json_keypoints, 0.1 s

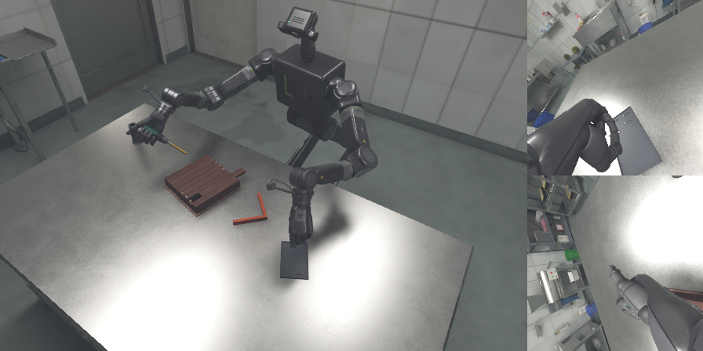R 796 -209 242, 88 47 3, 26 -43 -86, 0, tips 65 95 80, 22 43 71, 5 42 71, -11 40 70, -29 46 72. L 650 459 86, 0 -3 -100, -76 -65 2, 0, tips 17 -40 106, 19 -53 108, 6 -44 65, -10 -42 57, -22 -41 52. Base. Camera 1242 891 1059, -53 -51 -68, -70 72 1
{"right": {"points": [690.2, -266.0, 238.9, 793.4, -205.0, 250.6, 798.5, -213.7, 233.3], "thumb": [65.5, 94.8, 79.9], "index": [22.3, 43.3, 70.5], "middle": [4.9, 42.3, 70.6], "ring": [-11.2, 39.9, 69.7], "little": [-29.0, 46.1, 72.1]}, "left": {"points": [650.0, 461.8, 206.4, 642.4, 452.3, 86.6, 657.7, 465.2, 86.3], "thumb": [17.3, -40.4, 106.3], "index": [19.0, -52.8, 107.7], "middle": [6.1, -44.4, 64.6], "ring": [-10.3, -42.1, 57.3], "little": [-21.7, -41.2, 52.0]}, "base": [0.0, 0.0, 0.000]}

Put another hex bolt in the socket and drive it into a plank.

{"right": {"points": [690.2, -266.1, 239.5, 793.4, -205.1, 250.7, 798.4, -213.7, 233.4], "thumb": [64.3, 95.5, 80.0], "index": [22.3, 44.7, 67.4], "middle": [5.0, 43.4, 66.7], "ring": [-11.4, 41.1, 66.5], "little": [-29.1, 46.2, 71.0]}, "left": {"points": [651.3, 474.3, 185.8, 643.7, 467.5, 65.8, 658.8, 480.6, 65.7], "thumb": [17.9, -42.1, 105.8], "index": [20.4, -48.4, 104.5], "middle": [6.1, -44.5, 64.9], "ring": [-10.5, -42.3, 57.0], "little": [-21.3, -41.1, 51.9]}, "base": [0.1, 0.0, 0.000]}
